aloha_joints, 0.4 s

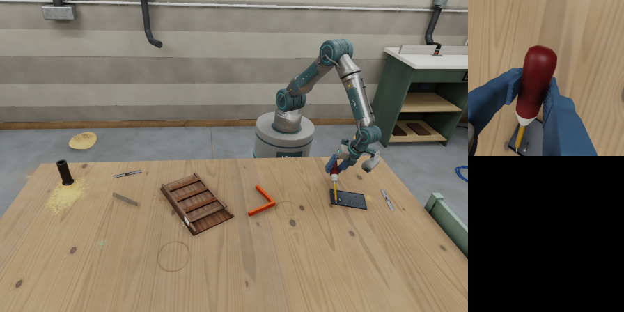R joints -21 33 106 -10 61 35, 466 128 808, -25 -25 -94, 10 95 -28, 32. Torso joints 55. Base. Camera 1542 -480 1654, -82 10 -56, 10 99 3
[-0.363, 0.579, 1.844, -0.167, 1.058, 0.610, 0.36, 0.055, 0.000, 0.000, 0.000]

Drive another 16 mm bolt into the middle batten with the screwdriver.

[-0.282, 0.524, 1.904, 0.018, 0.941, 0.457, 0.25, 0.055, 0.000, 0.000, 0.000]
